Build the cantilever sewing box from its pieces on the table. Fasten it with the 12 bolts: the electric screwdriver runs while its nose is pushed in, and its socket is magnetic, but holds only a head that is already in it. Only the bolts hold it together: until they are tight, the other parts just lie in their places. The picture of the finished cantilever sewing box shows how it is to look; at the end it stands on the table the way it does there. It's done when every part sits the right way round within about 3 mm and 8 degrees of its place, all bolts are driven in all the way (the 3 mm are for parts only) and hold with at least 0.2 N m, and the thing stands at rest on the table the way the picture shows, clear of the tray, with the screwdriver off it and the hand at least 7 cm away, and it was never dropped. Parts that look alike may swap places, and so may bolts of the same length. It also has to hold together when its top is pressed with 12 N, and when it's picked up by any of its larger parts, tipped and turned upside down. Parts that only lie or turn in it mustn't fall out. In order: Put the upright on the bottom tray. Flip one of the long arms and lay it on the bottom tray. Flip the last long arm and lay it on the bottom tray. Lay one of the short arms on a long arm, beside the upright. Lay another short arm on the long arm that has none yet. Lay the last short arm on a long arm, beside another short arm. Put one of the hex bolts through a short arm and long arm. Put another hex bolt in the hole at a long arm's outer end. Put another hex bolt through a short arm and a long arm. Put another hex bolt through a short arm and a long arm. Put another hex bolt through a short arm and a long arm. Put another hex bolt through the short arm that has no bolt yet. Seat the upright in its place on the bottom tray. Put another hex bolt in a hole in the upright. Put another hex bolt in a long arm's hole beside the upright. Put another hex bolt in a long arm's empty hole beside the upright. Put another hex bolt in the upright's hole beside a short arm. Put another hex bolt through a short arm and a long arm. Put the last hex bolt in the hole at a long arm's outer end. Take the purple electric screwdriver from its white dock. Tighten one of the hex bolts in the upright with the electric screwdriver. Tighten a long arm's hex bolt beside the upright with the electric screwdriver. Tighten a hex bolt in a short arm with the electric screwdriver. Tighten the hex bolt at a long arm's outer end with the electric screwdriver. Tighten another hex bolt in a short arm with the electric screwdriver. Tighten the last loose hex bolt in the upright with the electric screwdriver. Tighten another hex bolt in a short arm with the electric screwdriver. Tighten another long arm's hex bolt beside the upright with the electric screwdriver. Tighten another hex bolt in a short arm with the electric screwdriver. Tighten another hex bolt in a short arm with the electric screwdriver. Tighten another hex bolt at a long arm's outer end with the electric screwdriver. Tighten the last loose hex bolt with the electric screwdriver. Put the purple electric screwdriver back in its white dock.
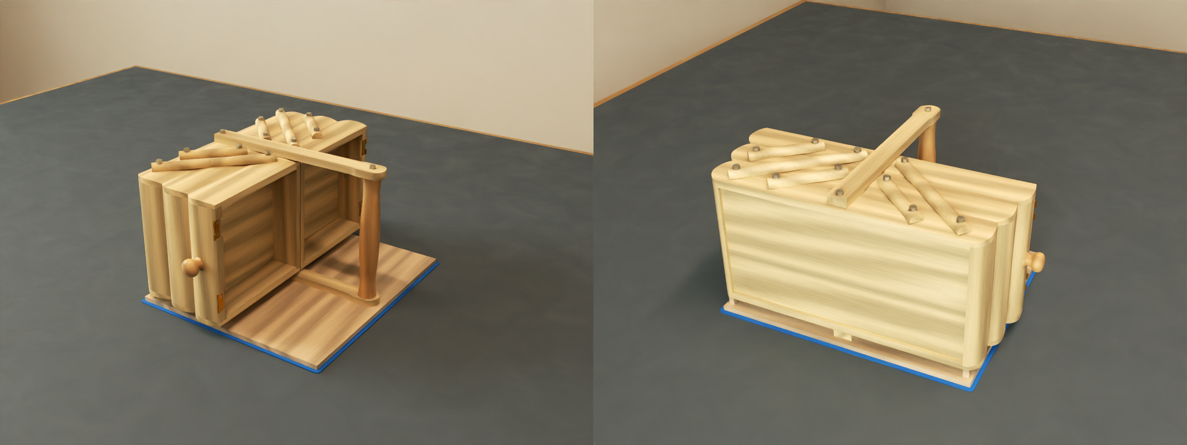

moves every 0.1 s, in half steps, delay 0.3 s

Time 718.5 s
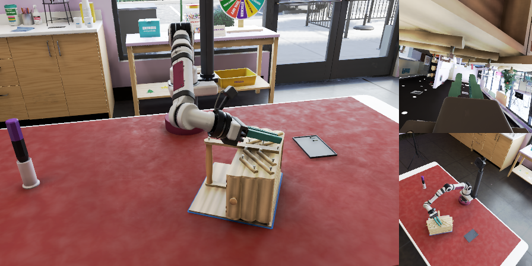C527 R546596431591538517477513596013

R547520572461450520500
R547530570463448518500
R545532568463448516500
R543530566465446514500
R541528562464446512500
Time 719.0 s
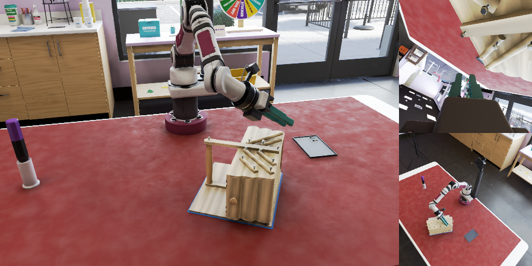C527 R557594448574561528441539570013

R541528558466444509500
R541526556468444509500
R543526556468444507500
R543526556470444505500
R541526556470442503500
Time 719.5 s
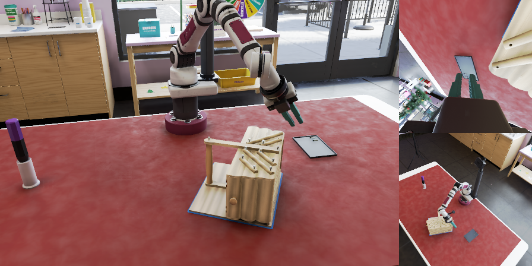C527 R569602465550579534414546520013

R540526554472442503500
R539524556472442503500
R539524558474442501500
R539526556474442501500
R540528554476440501500
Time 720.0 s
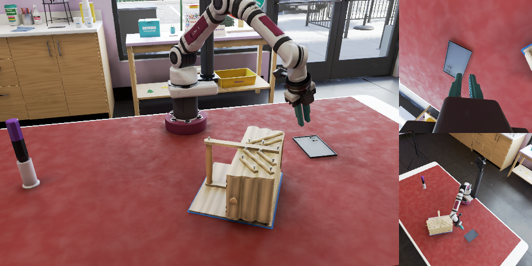C527 R580609480529591531416539462013

R538530554476440501500
R536532552478440499500
R536534552478440499500
R534540551480440501500
R530550547480440503500
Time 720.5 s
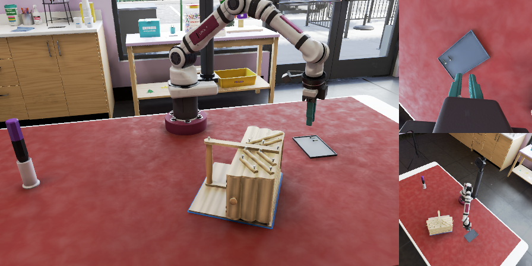C527 R589616495513597520450524417013

R526558537482440503500
R517562525484446503500
R509558514486458505500
R502544504492476502500
R500530500496490500500
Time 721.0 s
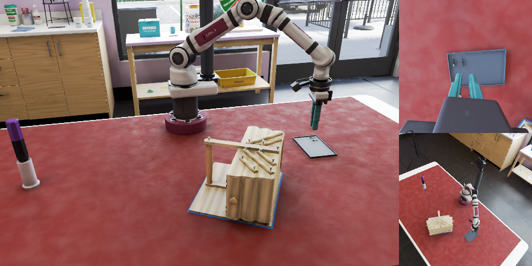C527 R597628508504600506502506400013

R500520500
R500512500
R500504500500500500500
hold
hold
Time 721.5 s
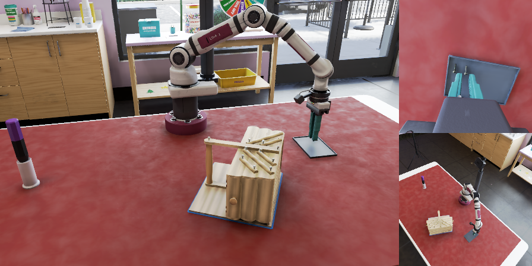C527 R598639509501600500523499403013

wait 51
R500502498
R500506498500498500500
R500510500
R500510500502498500500
R500506500
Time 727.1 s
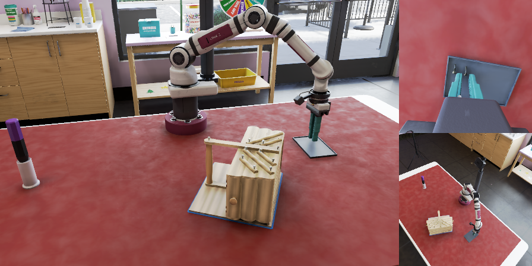C527 R598640509501600500523499403013

R500504500500500500487
hold
R500502500
hold
hold
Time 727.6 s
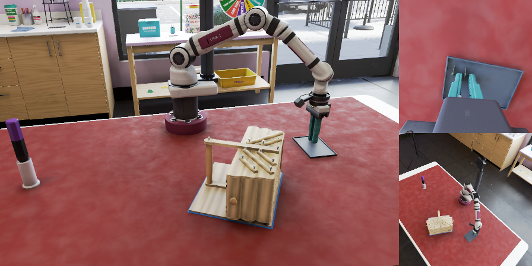C527 R598642509501600500524500403013

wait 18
R500492500498498500500
R500472498496492502500
R496450492488484505500
R485432483478474511500
R471426467471470517500
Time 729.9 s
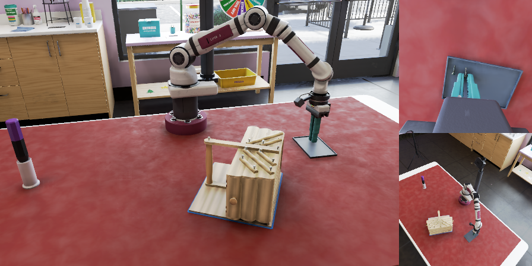C527 R598641509501600499525499403006

R458426448467470523500
R447432432463472530500
R441442427462476536500
R437450425462478538500
R436454421462480540500
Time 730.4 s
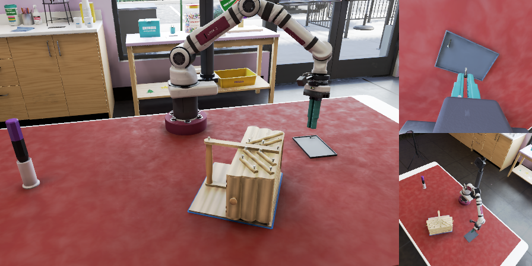C527 R591623501491597477548484414006

R436456417462482542500
R436456417462486544500
R436456419462488544500
R436458421462488544500
R436458421462490544500
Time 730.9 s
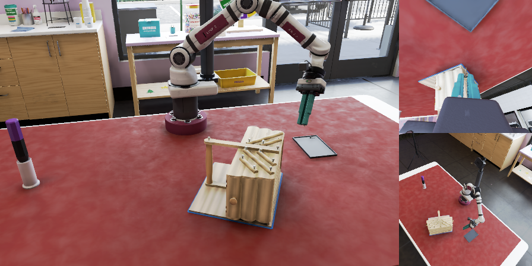C527 R576611481470577445569478431006

R436458419464492544500
R436458421466494544500
R439464425468496541500
R447474436474498535500
R460490452481498527500
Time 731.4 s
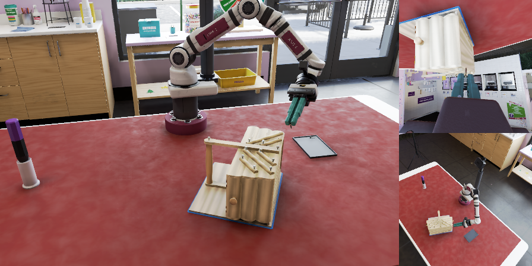C527 R560600460453541422581486443006

R477504469487498519500
R489512486
R498514496
R500512498
R500508498
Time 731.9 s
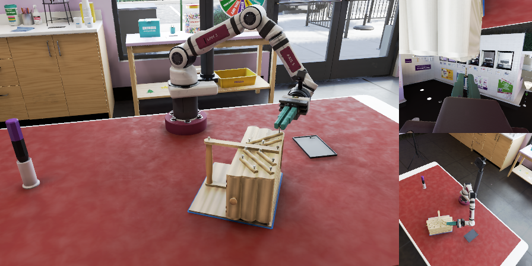C527 R550597447447514416584497446006

R500506500
R500506500
hold
hold
hold
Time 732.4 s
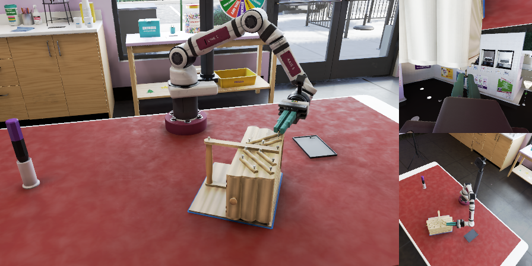C527 R550599447447514416584497447006

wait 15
R500502500500502500500
R500502500500504500500
R500502500
R500504500
hold
R500504500
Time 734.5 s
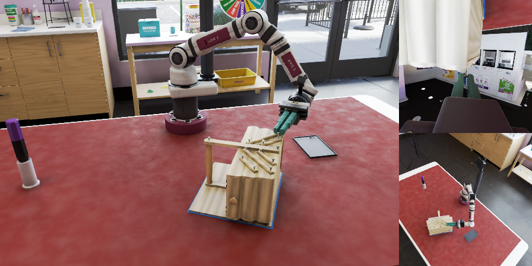C527 R550600447446514417583497445006

R500504500
R500506500
R502506498
R502506498
R500506500
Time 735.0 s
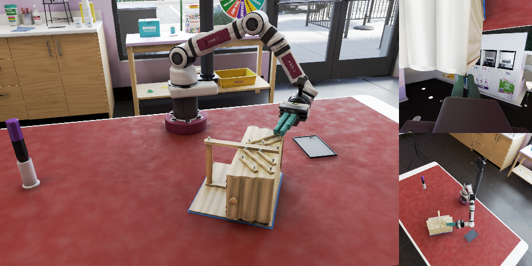C527 R550601447446514417583497445006

hold
R500504500
hold
R500502500
R500502500
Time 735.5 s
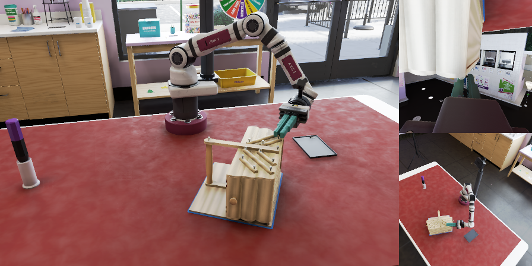C527 R550602447446514417584497445006

hold
hold
hold
hold
hold
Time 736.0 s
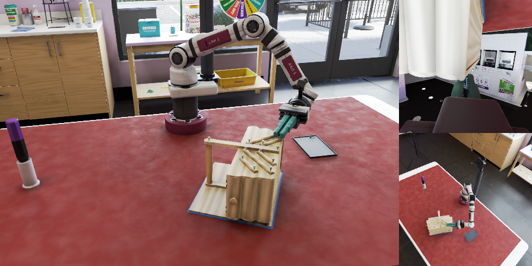C527 R550603447446514417583497445006

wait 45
R500500500500500500515
R500500500500500500507
hold
hold
R500496500500500498500
R504480504502502494500
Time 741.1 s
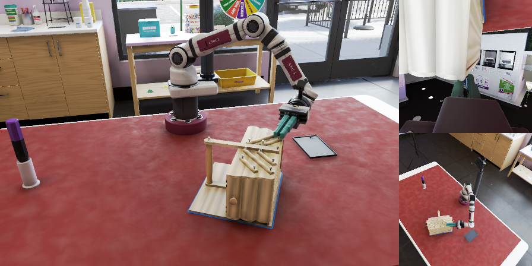C527 R550603447446514417583497445012

R513468515505504486500
R530474539511506473500
R545490562518506465500
R555510576524508459500
R560524583530508457500
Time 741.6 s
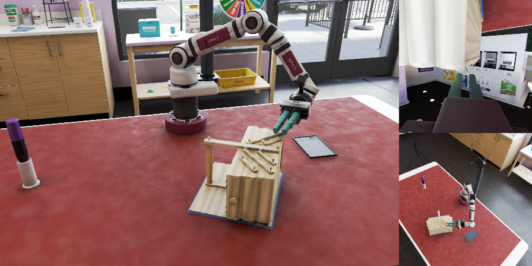C527 R551599448446518418583494444013

R560532587534510456500
R562536589536512456500
R562540587536514456500
R562540585538516456500
R560540581538518458500
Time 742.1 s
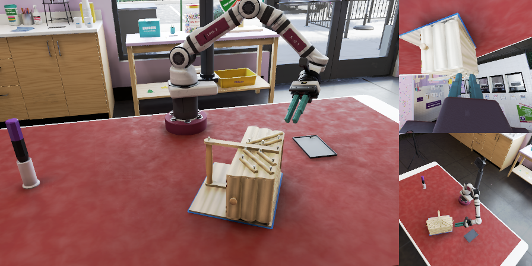C527 R564601467453553429574480436013

R560538581538518460500
R562538585540520460500
R562540587540522462500
R560546587541524466500
R558554582541526470500
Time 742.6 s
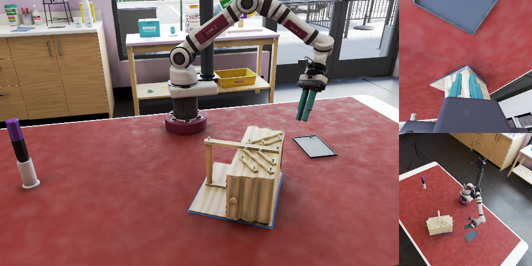C527 R579611489471585457556479420013

R553566574541532474500
R543574560539534478500
R528570539533532485500
R515560519524528491500
R504546508514518495500
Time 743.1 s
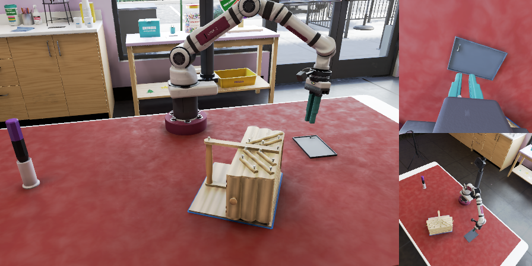C527 R594624510491599494532497405013

R500532502508510496500
R498518500
R498512500
hold
hold
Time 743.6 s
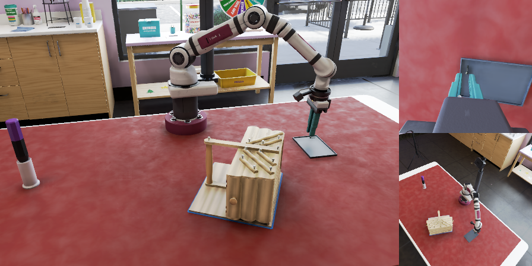C527 R598637516499599513512513402013

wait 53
R500502498
R500506498500498500500
R500508498
R500508500500498502500
R500508500
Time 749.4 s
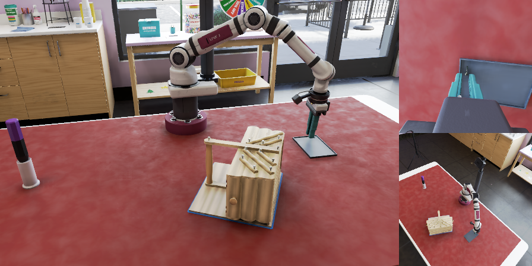C527 R598639515500599514512514402013

R500506500500498500500
R500504500500500500487
R500500500500500500500
R500500500
hold
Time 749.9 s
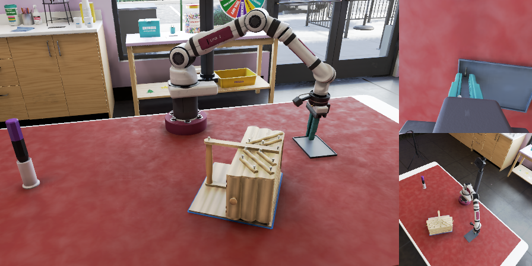C527 R598641515499599514514514402013

hold
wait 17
R500492500498498500500
R500476500496492500500
R496456494490482504500
R487436485480470509500
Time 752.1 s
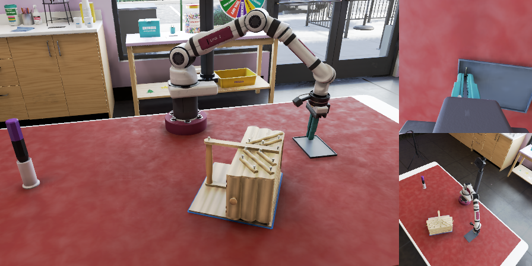C527 R597641515499599514514514402006

R477426469473464515500
R462426454467462523500
R453432438463464530500
R447442430461466534500
R443448426462470538500
